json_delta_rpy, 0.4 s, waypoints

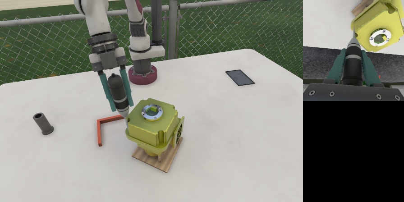R 520 -138 265, 41 10 -91, -9 99 7, 35. Camera 866 -125 561, -74 15 -65, 22 97 -4

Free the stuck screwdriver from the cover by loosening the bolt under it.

{"arm": {"position": {"x": 0.0, "y": -2.5, "z": 1.0}, "rotation": {"roll": 3.6, "pitch": -0.1, "yaw": -0.3}, "grip": 0.00}}
